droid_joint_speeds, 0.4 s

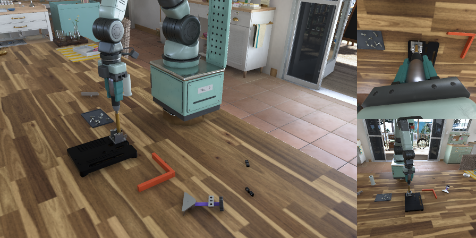R joints -5 23 9 131 -9 26 8, 343 49 203, 0 0 -100, -23 97 0, 34. Camera 705 935 613, -51 -71 -47, -81 58 1

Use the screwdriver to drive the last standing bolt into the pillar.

[-0.01, 0.02, -0.01, 0.00, -0.01, -0.03, 0.01, 1.00]
